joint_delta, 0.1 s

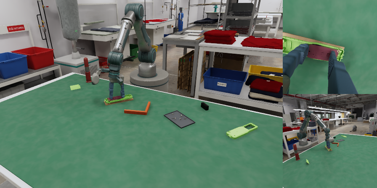R joints -8 27 108 -12 38 145, 573 47 38, 14 -11 -98, 78 -60 18, 60. Torso joints 14. Base. Camera 1442 803 588, -77 -47 -43, -52 86 -2

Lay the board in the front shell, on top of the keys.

R499500503493494502497
